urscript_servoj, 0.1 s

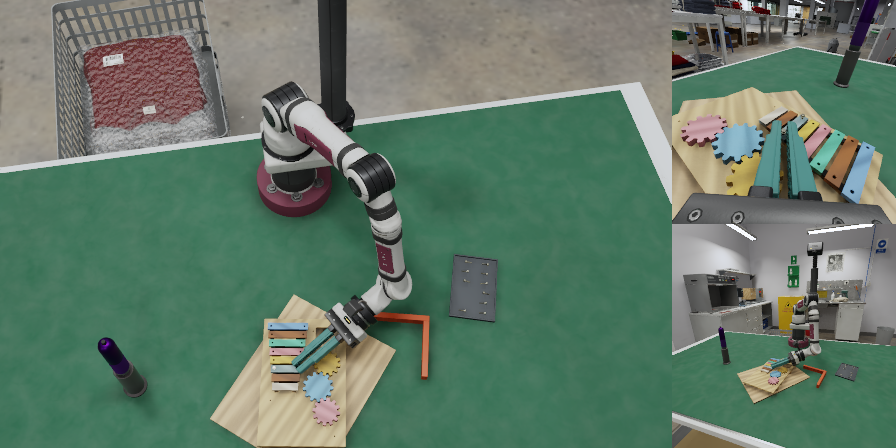R joints -25 65 102 -114 87 -39, 448 -46 49, 45 -85 -29, -88 -47 1, 6. Camera 978 -49 1504, -50 7 -87, 16 99 -1
servoj([-0.4391, 1.1411, 1.7789, -1.9942, 1.5098, -0.6849])
rq_move(235)

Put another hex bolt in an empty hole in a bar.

rq_move(187)
